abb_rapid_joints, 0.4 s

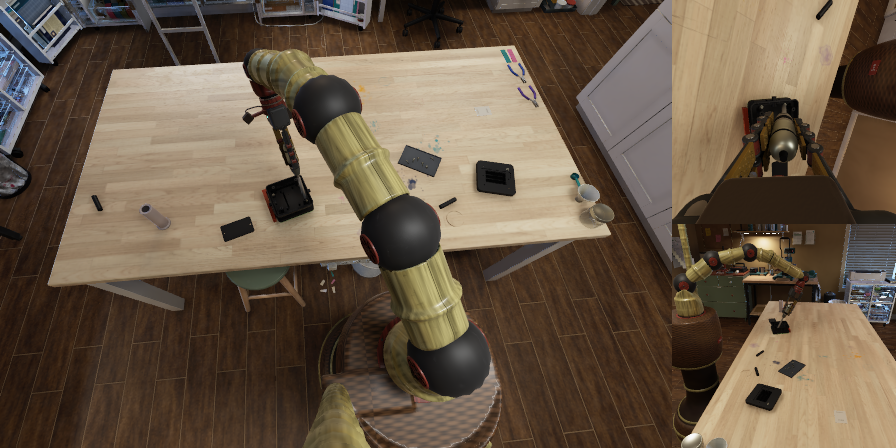R joints -24 54 14 51 1 87 93, 635 273 177, -43 -18 -88, -83 -30 47, 32. Torso joints 257. Base. Camera 42 191 965, 41 -4 -91, -9 -100 0
MoveAbsJ [-23.9,54.4,14.4,51.3,1.0,87.1,93.4], vmax, fine, tool0;
g_MoveTo 31.7;
Set_torso [256.5];
Set_base [0.0,0.0,0.0];

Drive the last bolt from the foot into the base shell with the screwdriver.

MoveAbsJ [-23.0,52.0,14.5,52.8,0.6,88.0,92.6], vmax, fine, tool0;
g_MoveTo 0.0;
Set_base [0.0,-0.1,0.0];
